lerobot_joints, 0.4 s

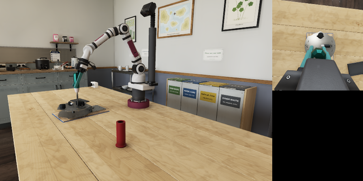R joints 11 19 108 0 34 -26, 460 -67 198, 41 0 -91, 0 -100 0, 31. Camera 809 1027 377, -60 -78 -19, -80 61 1
{"j1.pos": 10.5, "j2.pos": 18.6, "j3.pos": 108.4, "j4.pos": -0.2, "j5.pos": 33.9, "j6.pos": -26.1, "grip.pos": 39}

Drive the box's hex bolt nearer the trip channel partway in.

{"j1.pos": 9.7, "j2.pos": 18.3, "j3.pos": 108.6, "j4.pos": -0.7, "j5.pos": 33.9, "j6.pos": -24.9, "grip.pos": 0}
